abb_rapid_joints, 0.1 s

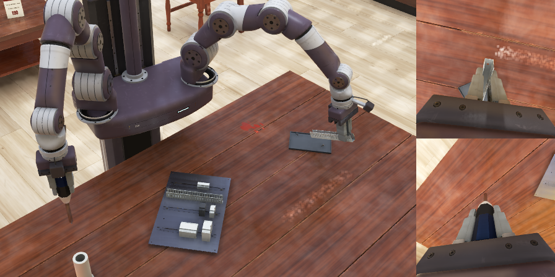R joints 38 8 19 107 0 46 -19, 333 -400 218, 0 0 -100, 32 95 0, 33. L joints 36 35 28 70 0 34 155, 479 496 116, 18 13 -97, 21 -97 -9, 15. Torso joints 660. Base. Camera 1382 -608 1218, -65 41 -64, 53 85 1
T_ROB_R: MoveAbsJ [37.9,8.4,18.5,107.4,0.2,45.6,-19.2], vmax, fine, tool0;
T_ROB_R: g_MoveTo 32.5;
T_ROB_L: MoveAbsJ [36.1,34.8,28.1,70.4,0.1,34.1,155.2], vmax, fine, tool0;
T_ROB_L: g_MoveTo 14.6;
Set_torso [660.1];
Set_base [0.0,0.0,0.0];

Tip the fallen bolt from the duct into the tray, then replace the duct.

T_ROB_R: MoveAbsJ [37.9,8.3,18.4,107.4,0.2,45.8,-19.3], vmax, fine, tool0;
T_ROB_R: g_MoveTo 0.4;
T_ROB_L: MoveAbsJ [37.4,30.4,32.3,75.0,-0.3,23.1,157.9], vmax, fine, tool0;
T_ROB_L: g_MoveTo 8.2;
